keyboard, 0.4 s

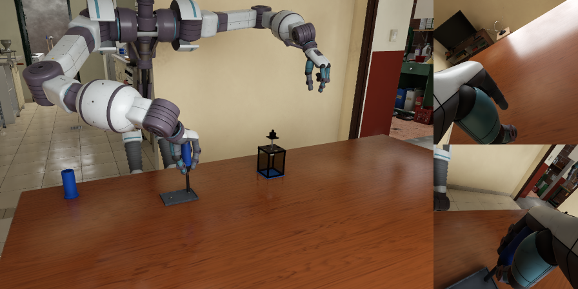R -98 418 985, 6 99 15, 49 -16 86, 17, tips 22 38 153, 34 75 154, 10 74 155. L 435 229 1421, 0 100 0, -55 0 84, 19, tips 21 -31 153, 23 -85 155, 8 -54 93. Base. Camera 522, 0 33 94, 100 0 0

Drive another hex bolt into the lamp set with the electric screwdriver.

R> r24 x15 L> x1
